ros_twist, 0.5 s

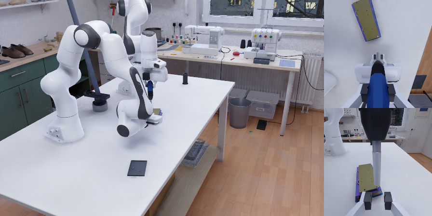R 440 -126 861, -1 99 -12, 100 0 -1, 20. L 439 -103 1025, 0 -1 -100, 100 0 0, 28. Camera 1158 -1452 1587, -39 82 -42, 91 42 -2

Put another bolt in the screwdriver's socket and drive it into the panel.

right_twist: {linear: {x: 0.000, y: 0.000, z: 0.000}, angular: {x: 0.00, y: 0.00, z: 0.00}}
right_gripper: {position: 0.020}
left_twist: {linear: {x: -0.063, y: 0.156, z: -0.036}, angular: {x: 0.00, y: 0.00, z: 0.00}}
left_gripper: {position: 0.000}
